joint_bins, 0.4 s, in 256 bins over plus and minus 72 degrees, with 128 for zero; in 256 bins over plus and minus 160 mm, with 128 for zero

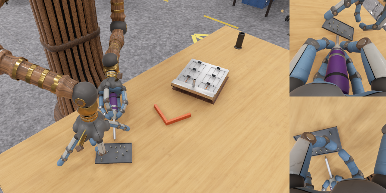R joints 55 79 -109 86 80 -71 -136, 704 -392 818, -1 0 -100, -99 16 1, 12, tips 0 -16 162, 143 0 160, 0 16 163, -145 0 158. L joints 80 0 -124 101 -11 -35 170, 614 -234 817, 73 -55 -41, 7 -53 84, 22, tips 0 21 177, 22 -1 178, 0 -21 177, -19 0 178. Torso joints 366. Base. Camera 1260 -659 1630, -53 51 -68, 69 72 0

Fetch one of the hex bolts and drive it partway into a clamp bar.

128 128 128 128 128 128 128 16 128 128 128 128 128 128 128 128 128 128 128 128 131 132 122 132 126 126 134 10 128 128 128 128 128 129 128 128 128 128 128 128 128 128 128 128
